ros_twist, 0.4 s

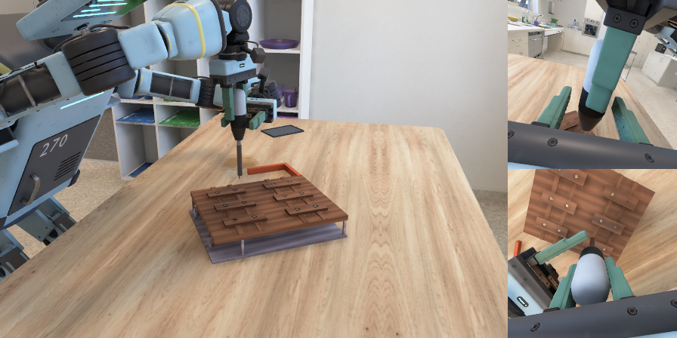R 551 31 1031, 4 0 -100, -34 -94 -1, 36. L 558 28 1008, -8 -99 -8, -100 8 0, 58. Base. Camera 837 -894 1286, -24 90 -38, 97 25 -1

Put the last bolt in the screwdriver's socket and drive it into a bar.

right_twist: {linear: {x: 0.000, y: 0.000, z: 0.000}, angular: {x: 0.00, y: 0.00, z: 0.00}}
right_gripper: {position: 0.000}
left_twist: {linear: {x: 0.000, y: 0.000, z: 0.000}, angular: {x: 0.00, y: 0.00, z: 0.00}}
left_gripper: {position: 0.058}
cmd_vel: {linear: {x: 0.000, y: 0.000}, angular: {z: 0.000}}
